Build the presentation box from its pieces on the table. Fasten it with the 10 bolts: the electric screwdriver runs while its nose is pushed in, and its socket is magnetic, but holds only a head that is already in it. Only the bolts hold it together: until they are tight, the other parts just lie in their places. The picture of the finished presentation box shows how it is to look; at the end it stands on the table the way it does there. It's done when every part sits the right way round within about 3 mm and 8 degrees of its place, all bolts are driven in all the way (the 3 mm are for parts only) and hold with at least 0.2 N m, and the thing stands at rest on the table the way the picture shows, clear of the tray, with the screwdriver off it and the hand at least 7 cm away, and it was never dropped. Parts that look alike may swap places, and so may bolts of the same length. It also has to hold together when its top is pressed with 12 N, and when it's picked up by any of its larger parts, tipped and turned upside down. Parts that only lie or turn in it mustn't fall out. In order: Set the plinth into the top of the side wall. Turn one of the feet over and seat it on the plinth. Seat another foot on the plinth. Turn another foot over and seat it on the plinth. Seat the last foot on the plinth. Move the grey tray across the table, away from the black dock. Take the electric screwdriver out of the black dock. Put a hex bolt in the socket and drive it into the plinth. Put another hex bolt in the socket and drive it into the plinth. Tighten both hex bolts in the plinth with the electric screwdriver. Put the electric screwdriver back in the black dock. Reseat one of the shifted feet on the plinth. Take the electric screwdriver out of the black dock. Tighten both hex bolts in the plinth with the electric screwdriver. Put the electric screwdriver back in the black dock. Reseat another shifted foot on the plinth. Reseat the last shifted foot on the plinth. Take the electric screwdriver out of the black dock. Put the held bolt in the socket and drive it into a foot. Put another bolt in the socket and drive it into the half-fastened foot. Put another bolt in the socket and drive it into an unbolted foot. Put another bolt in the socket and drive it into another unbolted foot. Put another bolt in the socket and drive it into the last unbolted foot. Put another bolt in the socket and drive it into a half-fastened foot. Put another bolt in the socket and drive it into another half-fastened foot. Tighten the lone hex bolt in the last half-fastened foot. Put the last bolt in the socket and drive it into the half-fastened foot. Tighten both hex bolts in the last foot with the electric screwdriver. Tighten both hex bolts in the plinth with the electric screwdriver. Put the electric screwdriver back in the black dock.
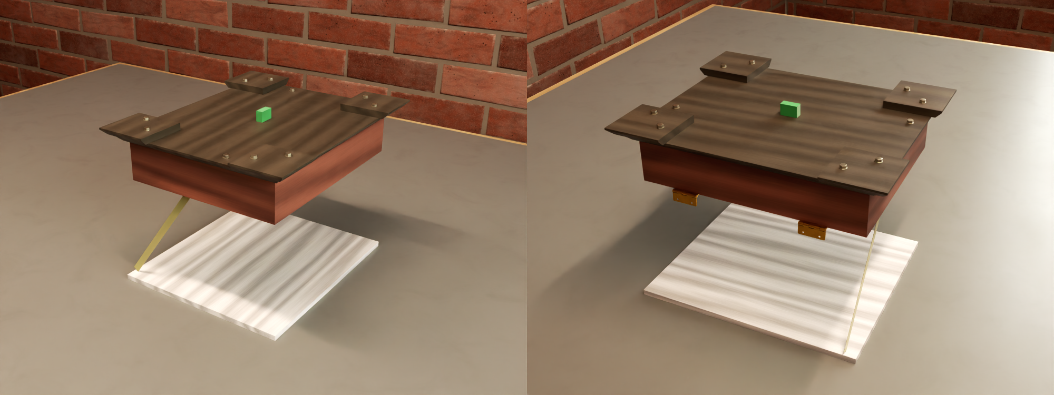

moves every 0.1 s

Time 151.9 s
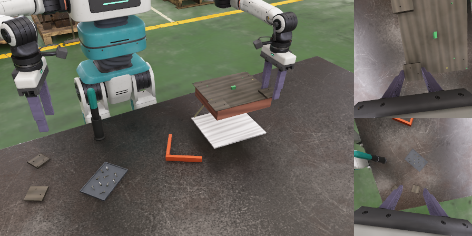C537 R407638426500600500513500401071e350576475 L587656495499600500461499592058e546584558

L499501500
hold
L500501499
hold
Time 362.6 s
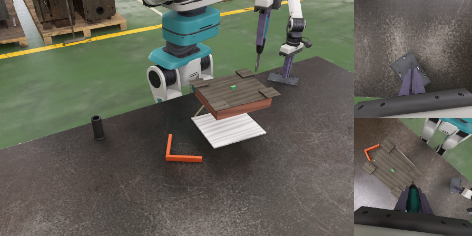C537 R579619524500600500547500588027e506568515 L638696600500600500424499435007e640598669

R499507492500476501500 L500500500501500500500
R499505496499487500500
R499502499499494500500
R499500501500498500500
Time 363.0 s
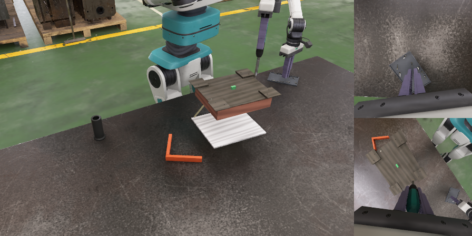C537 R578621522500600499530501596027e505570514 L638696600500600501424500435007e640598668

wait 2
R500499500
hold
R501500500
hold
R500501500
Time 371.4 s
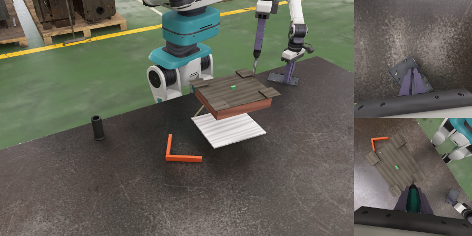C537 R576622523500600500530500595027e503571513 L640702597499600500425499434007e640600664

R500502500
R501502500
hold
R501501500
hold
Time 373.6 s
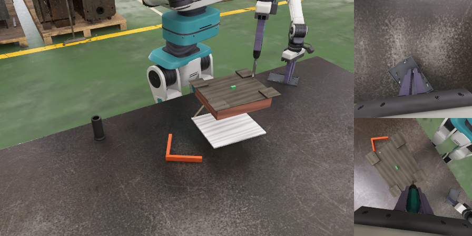C537 R576623523500600499530500595027e503571513 L641702597499600500425499434007e640600664

R503500503
hold
R499501500
hold
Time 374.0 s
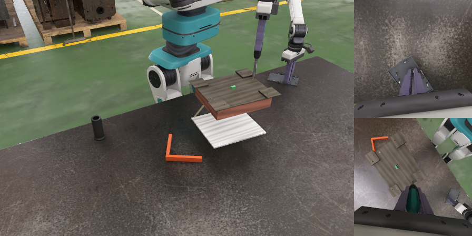C537 R577624523500600499530501595027e504571513 L641702597499600500425499434007e640600664

R499500500501500500500
hold
hold
hold
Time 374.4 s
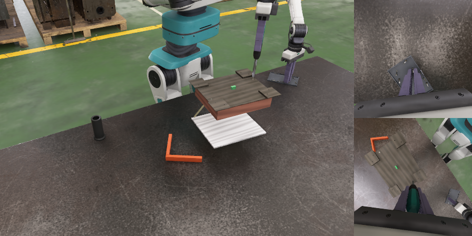C537 R576624523500600500530500595027e504572513 L641702597499600500425499434007e640600664

hold
L500501501501500500493
hold
R500500500
R500503500
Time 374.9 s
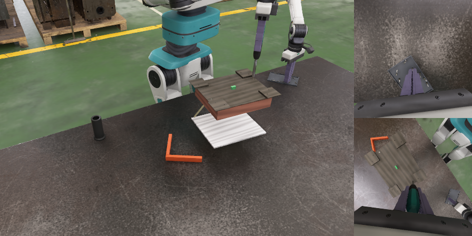C537 R576624523500600500530500595027e504572513 L641702598500600500425500434002e640600664

R500506500 L499501500
R500507500500499500500
R499505500500498500500
R500505500501497500500 L499501500500500500500
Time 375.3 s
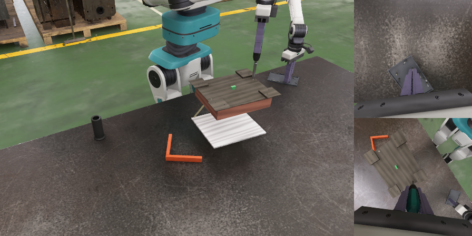C537 R576626523500600499528501596027e503573512 L640702598500600500425500434002e640600664

R500505500501496501500
R500504500501496501500
R499504501500496500500
R499504500501496500500 L500499500
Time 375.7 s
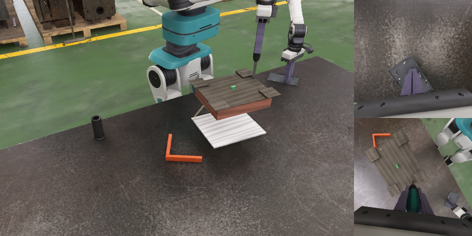C537 R576626523500600499522501598027e503573512 L640702598500600500425500434002e640600664

R500504500501495501500e499499500 L500497499
R500504500501495501500 L501492498
R499504501500496500500 L501487499
R499505501500496500500 L498484497498502501500
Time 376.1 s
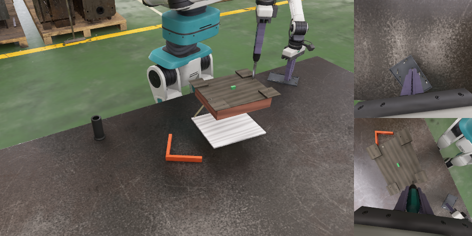C537 R576626523500600499515501599027e503572512 L640698597500600500425500434002e640599665

R500504501501495501500 L493483494497505504500
R500504500501496501500 L486484491494509506500
R500505500501496500500 L479485487490514509500
R500504500501496500500 L476485485488516510500
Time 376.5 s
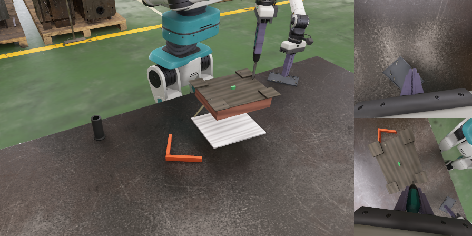C537 R576626523500600499509501600027e503573512 L633690593488599489416484448002e640597669

L475486484487517510500
L475485485486517509500
L475484486485516508500
L475484485484516507500
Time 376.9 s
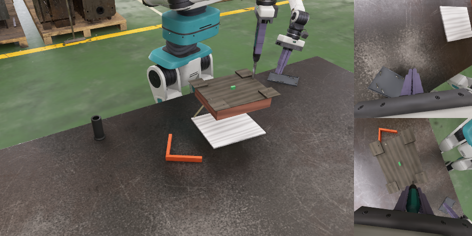C537 R576626523500600499508501600027e503573512 L622684586471592474409465477002e640598675

L474484484484516507500
R500504500501499500500 L475484484484515507500
L475484484483514506500
L476483485481514505500
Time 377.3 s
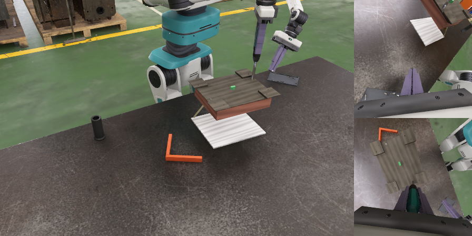C537 R576626523500600500507500600027e503573512 L610676579455580460411455508002e639601678

L476483485481513505500
L476482484480512504500
L476481484480512503500e498508502
L476481485479511503500
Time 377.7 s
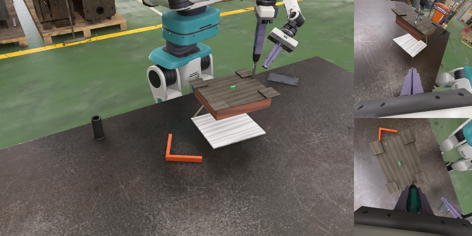C537 R576626523499600500507500600027e503573512 L600668573443563448418457538002e638605680

L476482485479511503500
R501503501 L477482485478510502500
L477481485478508502500
R501502501 L477481486478507502500
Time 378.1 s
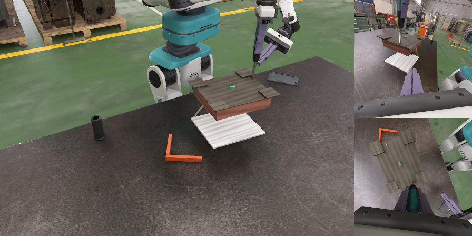C537 R576626523499600500507501600027e503573513 L589660566433542439426471561002e636612680

R501500501 L478481487477507501500
R501499501 L479482487477506500500
L479483487478504500500
L483486490482503501500
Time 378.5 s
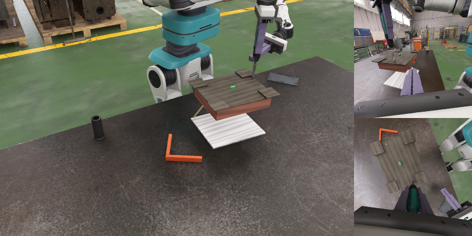C537 R576626523499600500507501600027e504573513 L580652560428520434432494573002e632622679

L488490494488502501500
L494494497494501500500
L498498499498500500500
L500500500499500500500
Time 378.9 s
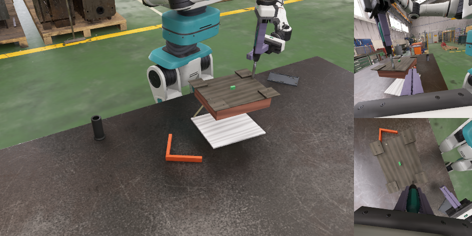C537 R576626523499600500507500600027e504573513 L578650559427514433433500574002e630626678

R501499501
hold
R501500501
R500503501
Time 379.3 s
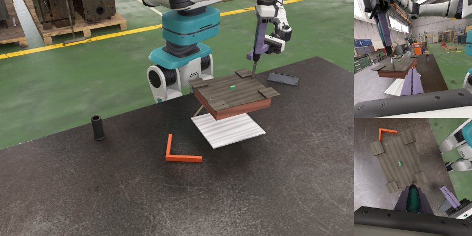C537 R576626523499600500507500600027e504573513 L578650559427514433433500574002e630627678

R500506501
R500507500
hold
hold
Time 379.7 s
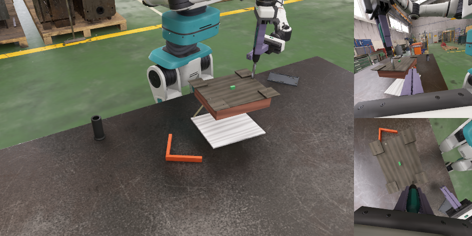C537 R576627523499600500507501600027e503573512 L578650559427514433433500574002e630627678

R501505499
hold
R501505500
hold
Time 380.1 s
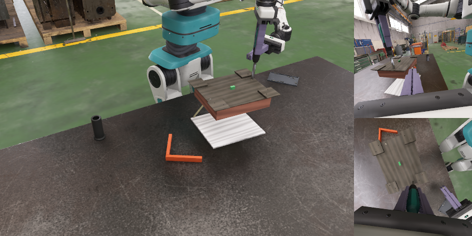C537 R576627523499600500507500600027e503573512 L578650559427514433433500574002e630627678

R500504500
hold
hold
R500505500
